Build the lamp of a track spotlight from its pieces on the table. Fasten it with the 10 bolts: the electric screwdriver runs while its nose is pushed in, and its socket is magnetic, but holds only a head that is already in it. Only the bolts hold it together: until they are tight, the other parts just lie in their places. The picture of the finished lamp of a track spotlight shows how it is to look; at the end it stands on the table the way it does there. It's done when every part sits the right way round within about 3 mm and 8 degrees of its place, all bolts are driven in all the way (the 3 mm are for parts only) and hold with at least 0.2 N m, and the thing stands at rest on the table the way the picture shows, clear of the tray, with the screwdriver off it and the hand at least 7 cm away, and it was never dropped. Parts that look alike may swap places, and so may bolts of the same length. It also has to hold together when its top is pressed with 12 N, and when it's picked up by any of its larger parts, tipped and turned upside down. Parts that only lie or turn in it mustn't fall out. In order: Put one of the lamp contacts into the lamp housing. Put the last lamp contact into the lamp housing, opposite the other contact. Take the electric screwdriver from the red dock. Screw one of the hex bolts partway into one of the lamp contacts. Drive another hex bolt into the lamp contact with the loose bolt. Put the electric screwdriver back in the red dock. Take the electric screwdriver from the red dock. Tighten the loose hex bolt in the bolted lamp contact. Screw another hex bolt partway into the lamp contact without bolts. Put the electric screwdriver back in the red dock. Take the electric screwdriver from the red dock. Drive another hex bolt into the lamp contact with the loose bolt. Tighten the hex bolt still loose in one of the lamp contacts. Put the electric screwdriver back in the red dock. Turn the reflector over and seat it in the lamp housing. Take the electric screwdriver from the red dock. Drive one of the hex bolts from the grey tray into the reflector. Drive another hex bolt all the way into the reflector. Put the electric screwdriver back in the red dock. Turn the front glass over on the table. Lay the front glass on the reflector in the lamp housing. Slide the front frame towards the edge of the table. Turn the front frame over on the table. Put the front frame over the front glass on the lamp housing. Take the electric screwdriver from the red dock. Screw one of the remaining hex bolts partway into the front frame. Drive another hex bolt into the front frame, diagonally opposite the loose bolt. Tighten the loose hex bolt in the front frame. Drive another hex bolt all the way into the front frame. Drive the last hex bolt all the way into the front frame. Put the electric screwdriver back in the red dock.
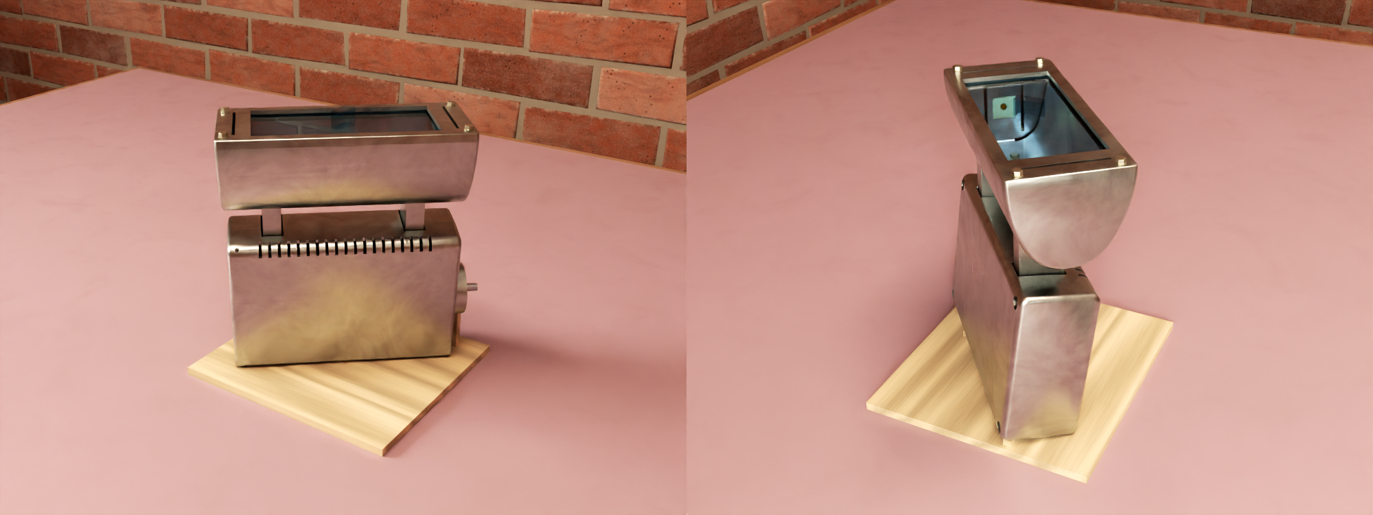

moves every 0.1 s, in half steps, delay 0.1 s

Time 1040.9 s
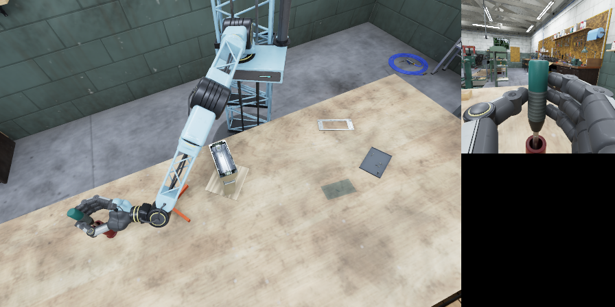C555 R345690322401487494494502600026t500474675i530522678m500523677r470523678e469631400

R500520500
R500506500t500522491
hold
hold
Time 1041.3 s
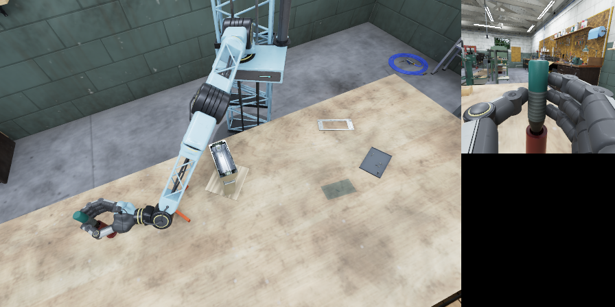C555 R345694322401487493493502600026t500474675i530522678m500523677r470523678e469633400

hold
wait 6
R501502501
R501506501
R500508500
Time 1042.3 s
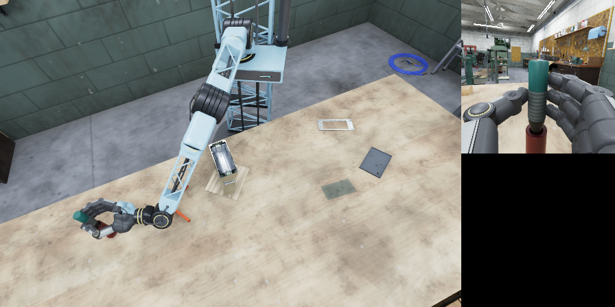C555 R345695322401487493493502600026t500474675i530522678m500523677r470523678e469633400

R500508500
R500510500
R500510500
R500510500
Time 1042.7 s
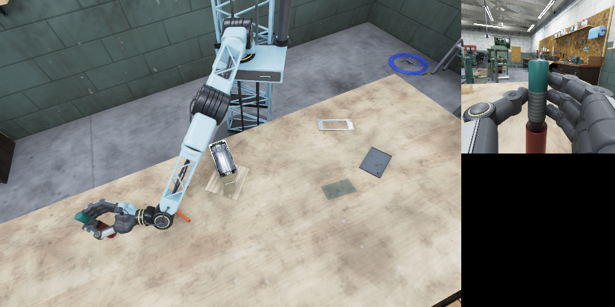C555 R345697322401487493493502600026t500474675i530522678m500523677r470523678e469635400

R500508500
R500498500
hold
hold
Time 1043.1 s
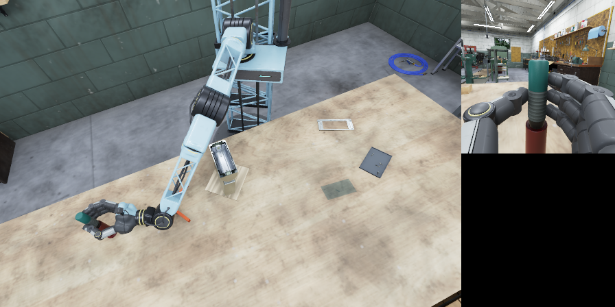C555 R345697322401487493493501600026t500474675i530522678m500523677r470523678e469636400

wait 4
Rt500513496i500493498m500493498r500493498
R503500500t500502500i500499500m500499500r500499500
Rt500499500i500501500m500501500r500501500
hold
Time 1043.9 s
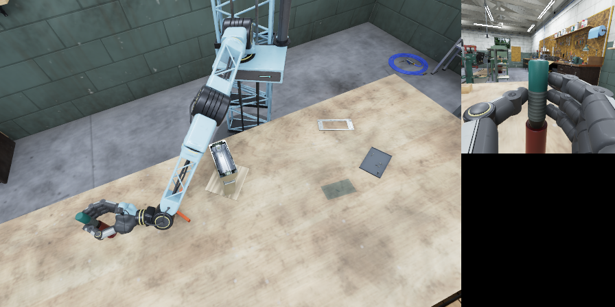C555 R345697322401487493493502600029t500472676i530524678m500524678r470525678e469636400

Rt500500499i500501500m500501500r500500499
Rt500499500r500501500
Rt500496500i500504500m500504500r500504500
Rt500491500i500510500m500509500r500509500
Rt500489500i500511500m500511500r500511500
Rt500492500r500508500
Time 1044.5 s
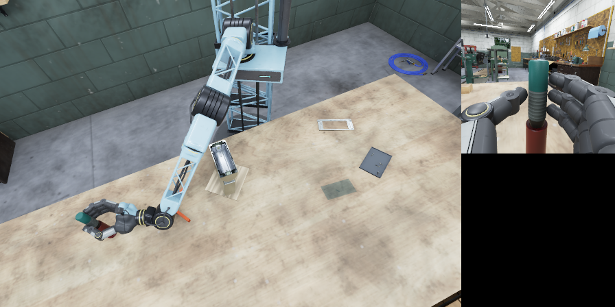C555 R345697322401487493493502600040t500467676i530530678m500530678r470530678e469636400

Rt500496500
Ri500502500
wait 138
Rt500499500i500501500m500501500r500501500
R506500500
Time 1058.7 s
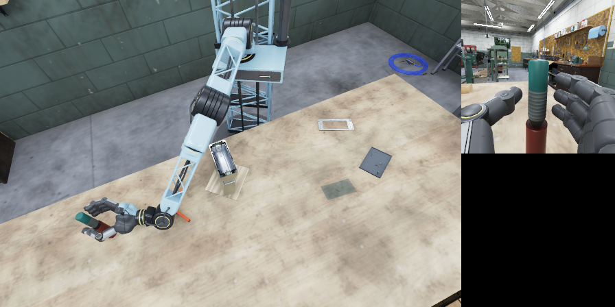C555 R345697322401487493493502600052t500461676i530536678m500536678r470536678e469635400

R515500502
R532498503t500497500i500503500m500503500r500503500
R548496505t500499500i500501500m500501500r500501500
R558490503t500496500i500504500m500504500r500504500
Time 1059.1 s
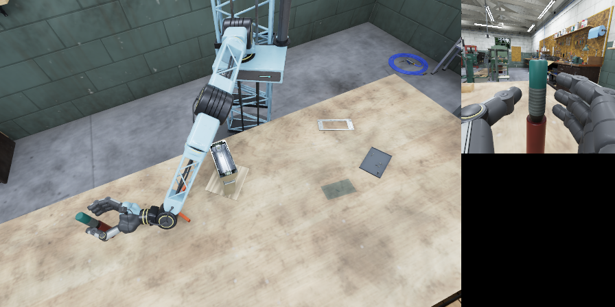C555 R350697323401487493492502600055t500460676i530538678m500538678r470538678e472634399

R558484503t500499500i500501500m500501500r500501500
R547482503t500495500i500504500m500504500r500504500
R532486503i500504500m500504500r500504500
R515490502
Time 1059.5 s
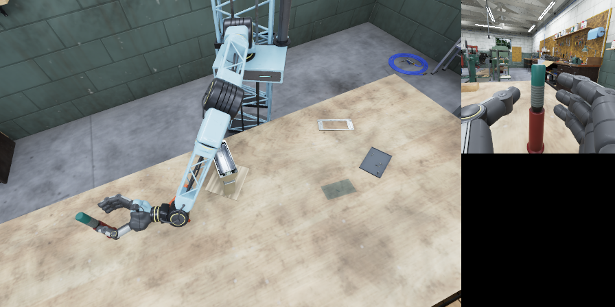C555 R362694324401487493492501600062t500457676i530541678m500542678r470541678e482626398

hold
hold
hold
hold
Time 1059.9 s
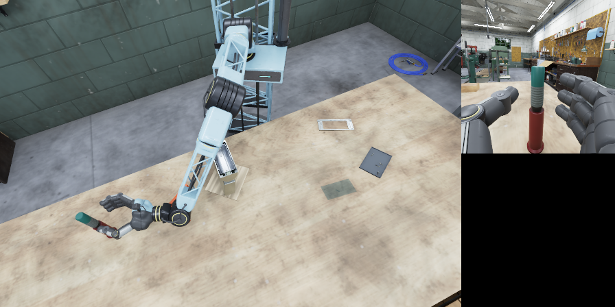C555 R362693324401487493493502600065t500455676i530543678m500543678r470543678e483626398

hold
Rt500497501i500504501m500502501r500504501
Rt500487504i500522502m500512503r500523502
Rt500470505i500547498m500529504r500547498
Rt500460501i500565485m500538501r500565485
Rt500466497i500551484m500534497r500551484
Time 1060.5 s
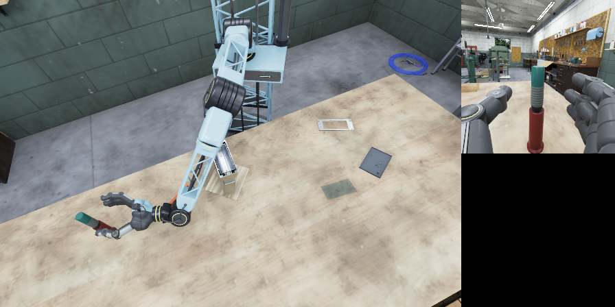C555 R362693324401487493493502600116t500430681i530587678m500570682r470587678e483626398

Ri500533483m500521496r500530486
Rt500488496i500518487r500514491
Rt500492498i500511492r500511491
Rt500496499r500508493
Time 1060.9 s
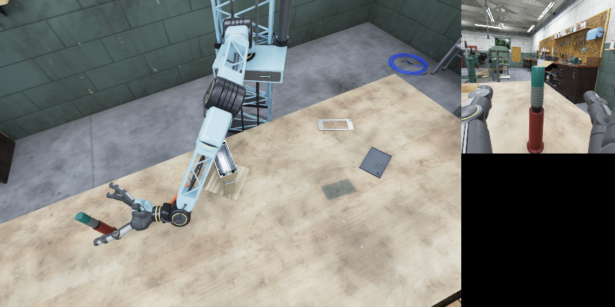C555 R362693324401487493493502600153t500408676i530622659m500590678r470620661e483626398

hold
hold
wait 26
R503500500
R508496500499502499500
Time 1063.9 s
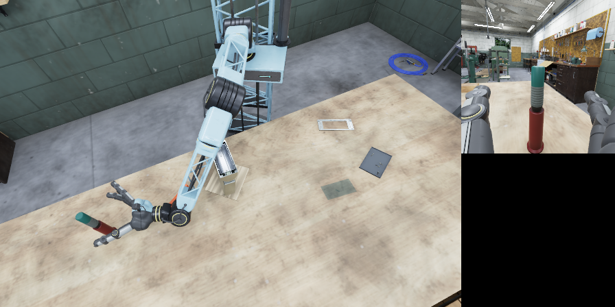C555 R362693324401487493493502600153t500407676i530625657m500590678r470624657e483626398

R516492499497502497500
R528484498496504496500
R541478497496506493500e514462503
R557468496493508490500
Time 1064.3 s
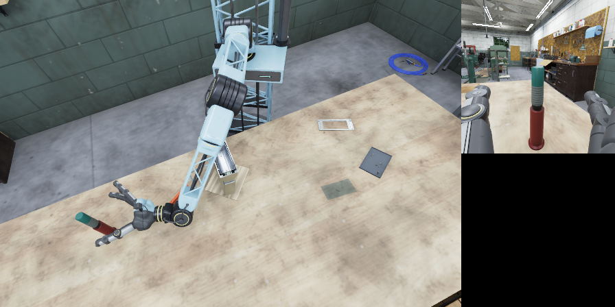C555 R367691323401489495495504600153t500407676i530625657m500590678r470624657e485621398

R567464498491508487500
R582460497489510485500
R592458499491512484500
R596458498489514483500
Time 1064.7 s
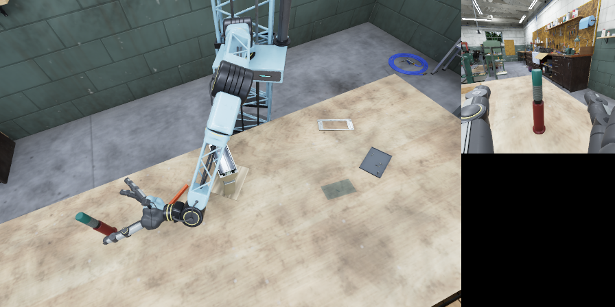C555 R383684323400499502502511599153t500407676i530624657m500590678r470624657e493607400

R598460499486514483500
R599464498486514483500e525448518
R599468501489514483500
R598470502489514483500
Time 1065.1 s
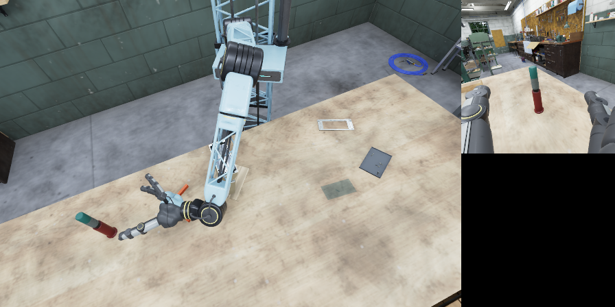C555 R404676323401513510512519597153t500407676i530624657m500590678r470624657e500595404

R599472501488514481500
R600474502488514481500
R599478506486514483500
R602482506486514483500
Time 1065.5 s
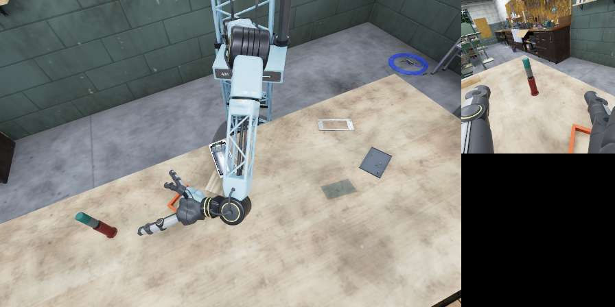C555 R426671324405527517524525594153t500407676i530624657m500590678r470624657e506587408

R603484508488514481500
R602486509488514481500
R600488511488514481500
R600492513488514481500
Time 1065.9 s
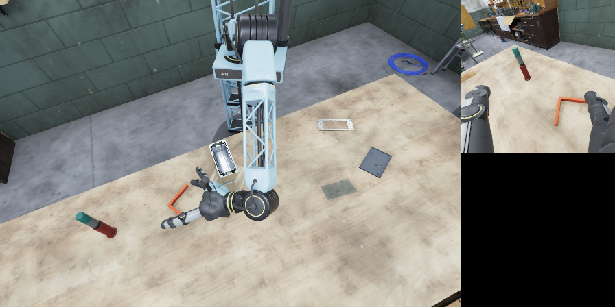C555 R448668326412541522536530588153t500407676i530624657m500590678r470624657e511581411

R601496515488514481500
R601498515488514481500
R601498515488514481500
R600504516488514481500
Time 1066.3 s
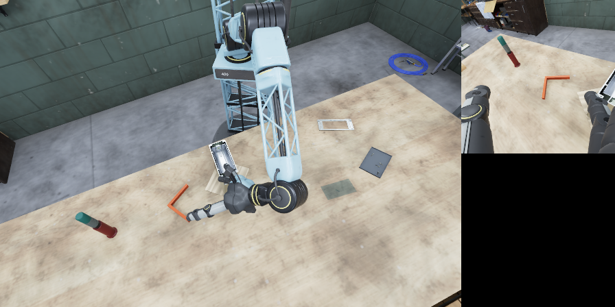C555 R471667329420554526548532582153t500407676i530624657m500590678r470624657e516577414

R598506518487514480500
R597508519487514480500
R597510519488514481500
R600516519489514480500
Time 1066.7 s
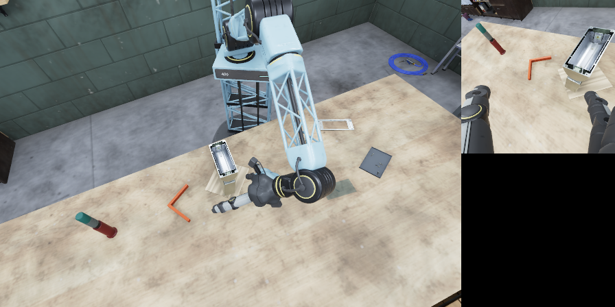C555 R492669333431567527560532573153t500407676i530624657m500590678r470624657e520573418

R598520520488512478500
R595520523487512480500
R597522525488514481500
R597524525488514481500
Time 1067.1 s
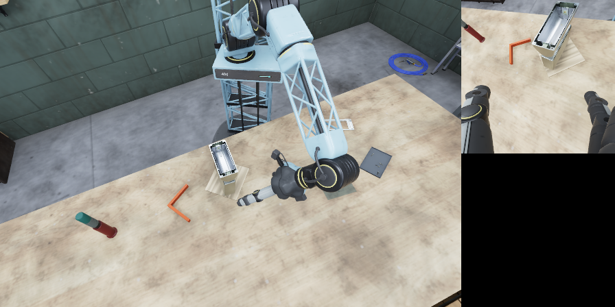C555 R514673338444578526571530564153t500407676i530624657m500590678r470624657e523569421

R592528526488512481500
R590530529487512480500
R591534530488512478500
R590536529489512480500
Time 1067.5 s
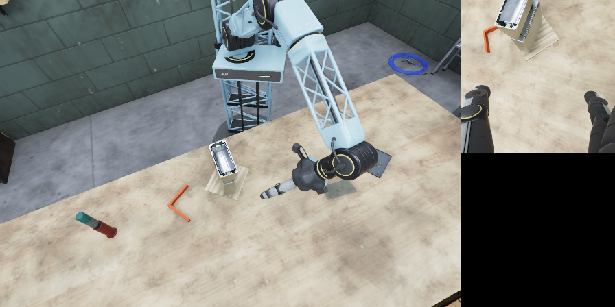C555 R535680343457587522580525555153t500407676i530624657m500590678r470624657e526566424

R587538529488512481500
R587542529488512481500
R587542531487512480500
R585546533487512480500
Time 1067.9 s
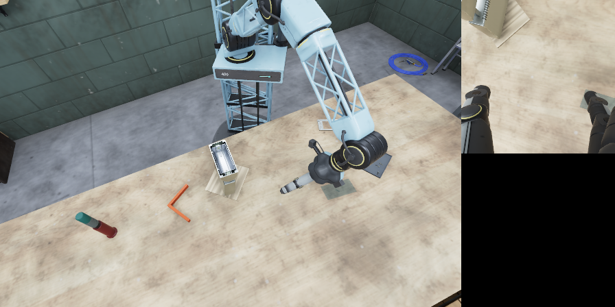C555 R554688350471594518587519545153t500407676i530624657m500590678r470624657e530564426

R582546533488512481500
R580550530488512481500
R580552530488510481500
R577554532488510481500
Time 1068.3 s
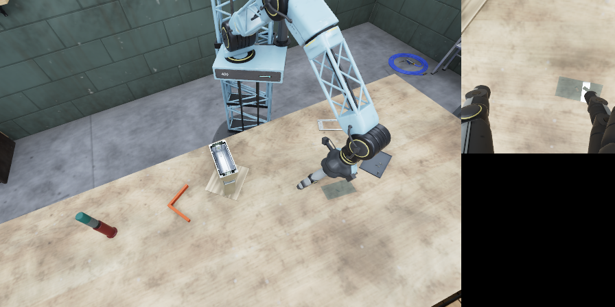C555 R573699356484598511593511535153t500407676i530624657m500590678r470624657e534564428

R574558532489510483500
R563558529491508484500
R552558523492506486500
R539556518492506488500
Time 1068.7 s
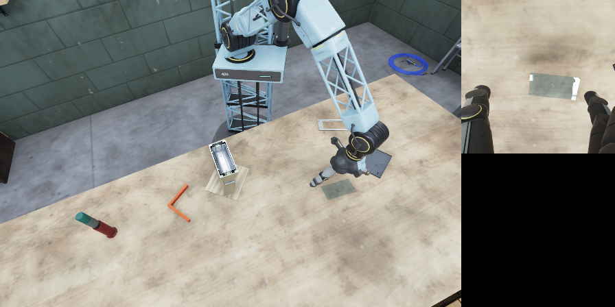C555 R588712363496600505596503528153t500407676i530624657m500590678r470624657e539567428

R532550514495504491500
R519540509497502494500
R508532503497502497500
R503522500
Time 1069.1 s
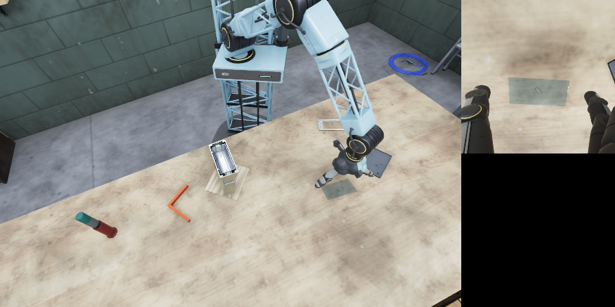C555 R594722365501600502597499525153t500407676i530624657m500590678r470624657e542571427

R501514501
hold
R497502500
hold
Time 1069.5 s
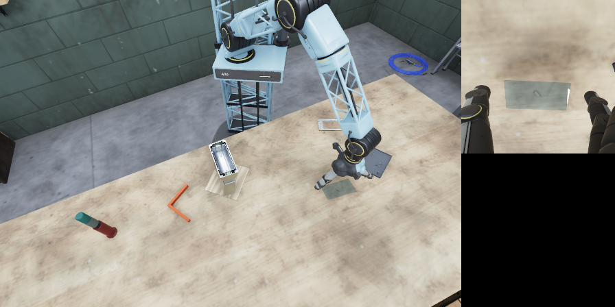C555 R595724365501600501597499525153t500407676i530624657m500590678r470624657e542572426

R500500500
hold
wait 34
R500504500
R499510501
